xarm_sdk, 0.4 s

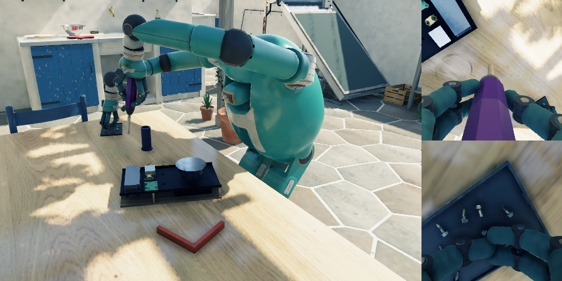R 530 -462 11, 14 0 -99, 75 65 11, 0, tips 0 -6 128, 12 4 130, -12 4 130. L 566 -4 279, 5 -28 -96, 59 -77 25, 23, tips 0 20 145, 12 -20 146, -12 -20 146. Base. Camera 892 1031 590, -48 -78 -39, -86 52 1
right.set_servo_cartesian([529.7, -462.1, 11.4, 173.9, 5.1, 130.2])
right.set_gripper_position(0)
right.move_thumb(0.0, -5.7, 128.3)
right.move_index(11.5, 4.0, 129.5)
right.move_middle(-11.5, 3.7, 129.8)
left.set_servo_cartesian([566.4, -3.8, 279.3, 165.2, 7.1, 35.7])
left.set_gripper_position(153)
left.move_thumb(0.0, 19.7, 145.1)
left.move_index(11.5, -20.4, 146.2)
left.move_middle(-11.5, -20.0, 146.1)
base.move(0.0, 0.0, 0.0)

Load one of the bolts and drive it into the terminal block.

right.set_servo_cartesian([529.8, -461.7, 14.6, 173.8, 5.1, 130.3])
right.set_gripper_position(1)
right.move_thumb(0.0, -3.9, 127.3)
right.move_index(11.5, 2.2, 128.6)
right.move_middle(-11.5, 2.4, 128.5)
left.set_servo_cartesian([566.1, -3.6, 280.6, 165.2, 7.1, 35.7])
left.set_gripper_position(52)
left.move_thumb(0.0, 7.7, 140.1)
left.move_index(11.5, -9.4, 142.2)
left.move_middle(-11.5, -9.3, 142.5)
